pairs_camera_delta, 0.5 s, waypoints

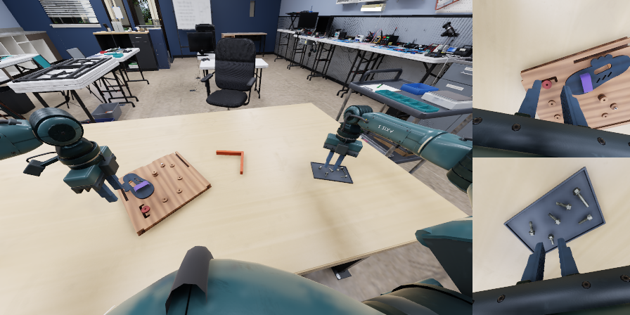R 381 32 634, -8 83 56, 86 34 -38, 21. L -341 96 441, 0 74 67, -20 -66 73, 32. Base. Head -12 42. Camera 498, 0 -75 -67

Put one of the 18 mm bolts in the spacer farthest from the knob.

R: position x=+0 y=+25 z=+23 rotation rx=+0.3 ry=+0.4 rz=+0.2 grip=-1 | base forward=+0 left=+0 turn_left=+0.0
